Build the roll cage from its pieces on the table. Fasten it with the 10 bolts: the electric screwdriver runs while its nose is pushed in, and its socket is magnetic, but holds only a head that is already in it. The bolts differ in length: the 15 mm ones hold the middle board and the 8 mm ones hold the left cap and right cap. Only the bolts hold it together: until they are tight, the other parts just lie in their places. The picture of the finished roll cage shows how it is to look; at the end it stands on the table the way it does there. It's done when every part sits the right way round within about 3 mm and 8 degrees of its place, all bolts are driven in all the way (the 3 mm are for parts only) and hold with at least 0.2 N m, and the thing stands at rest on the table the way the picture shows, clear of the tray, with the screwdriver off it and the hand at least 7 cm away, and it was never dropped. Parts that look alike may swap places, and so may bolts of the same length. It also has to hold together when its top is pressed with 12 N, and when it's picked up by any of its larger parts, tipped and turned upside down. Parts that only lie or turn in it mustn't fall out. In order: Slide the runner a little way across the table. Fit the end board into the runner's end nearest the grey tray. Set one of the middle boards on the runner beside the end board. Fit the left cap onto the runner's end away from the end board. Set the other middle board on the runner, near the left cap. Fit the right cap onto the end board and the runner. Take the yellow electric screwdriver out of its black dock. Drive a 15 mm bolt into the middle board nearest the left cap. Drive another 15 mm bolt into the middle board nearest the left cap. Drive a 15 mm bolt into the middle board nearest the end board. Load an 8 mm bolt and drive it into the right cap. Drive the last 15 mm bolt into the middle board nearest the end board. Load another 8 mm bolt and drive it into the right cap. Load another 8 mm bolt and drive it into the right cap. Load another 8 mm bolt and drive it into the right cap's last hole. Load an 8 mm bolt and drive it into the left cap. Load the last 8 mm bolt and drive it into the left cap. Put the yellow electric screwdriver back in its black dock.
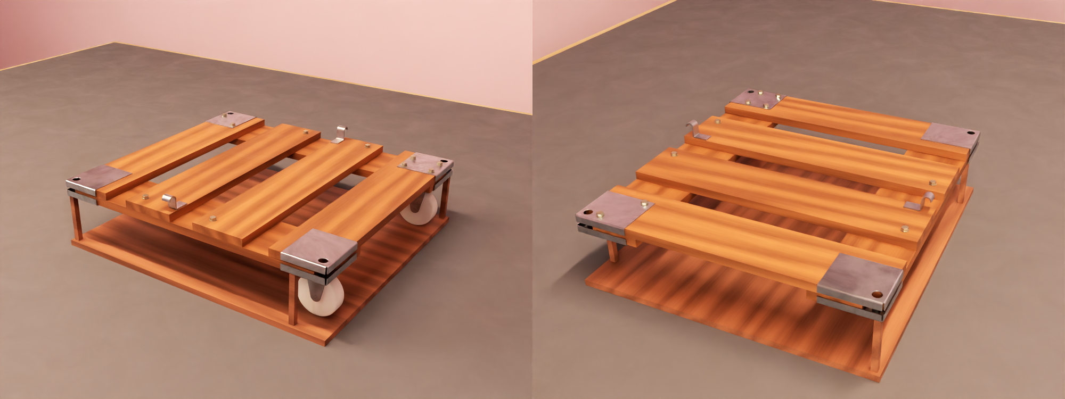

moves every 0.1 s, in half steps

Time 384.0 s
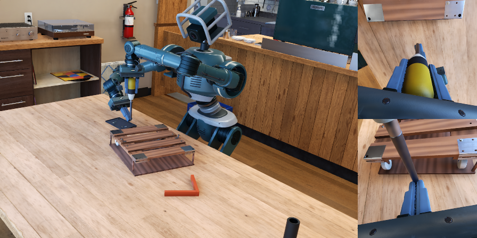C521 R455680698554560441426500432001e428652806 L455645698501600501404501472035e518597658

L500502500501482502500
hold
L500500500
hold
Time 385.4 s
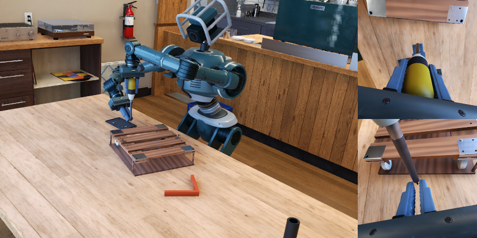C521 R455680698554560441426499432009e428652806 L455645698500600501406501465035e518601657

hold
R499500502
R493494506
R487488514500498500500 L499498498
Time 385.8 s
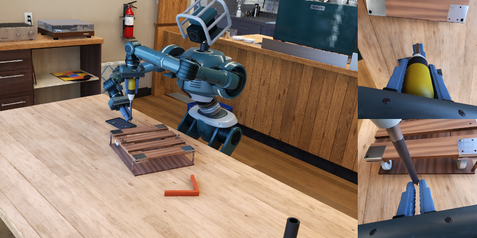C521 R455680699554560441426500432009e428652806 L455645698500600501406500465035e518601657

R478484525502496506500 L499494490
R466486541505492517500 L499490475
R459496560511484532500 L497482459
R454508572517478545500 L495478441
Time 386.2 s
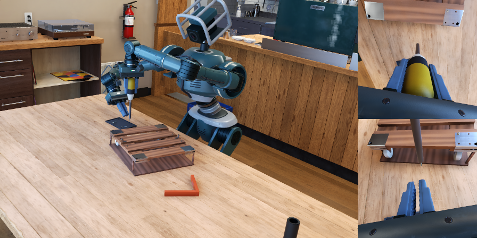C521 R448677707549569447431493428008e427647811 L455644694500600501406500465035e519601656

R453520576524470555500 L492474421
R453526576529464558500 L492474407
R452524578533460557500 L492478400
R450526579534460555500 L492486400
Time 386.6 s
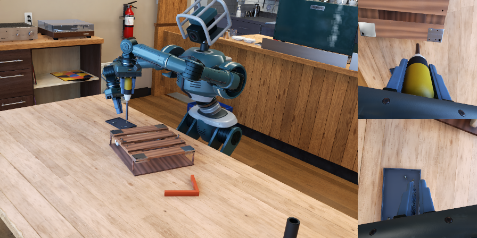C521 R438682723527592472456486412008e426640813 L453639675500600501406500465035e523600652

R453528576535460550500 L491494405
R460530564533464541500 L490504409
R472532546524474526500 L493508412
R485532527515486515500 L495508424
